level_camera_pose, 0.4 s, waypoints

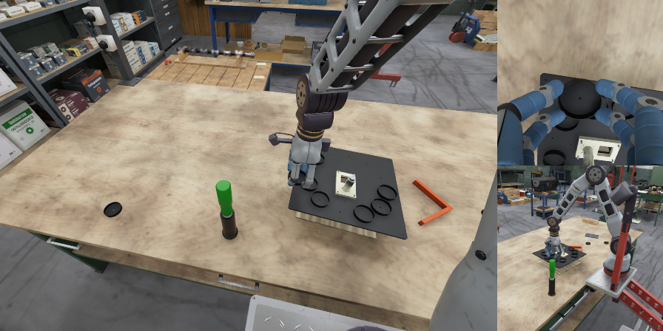R 138 460 378, 0 100 0, 11 0 99, 35, tips 19 -26 146, 18 25 146, -18 25 146, -18 -26 146. Base. Head 12 48. Camera 614, 0 74 67, 100 0 0
R535615344500600500511500599035t500500500i500500500m500500500r500500500 B500500500 E500500

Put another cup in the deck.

R554619334500600500527500596020t500509497i500487497m500488496r500512496
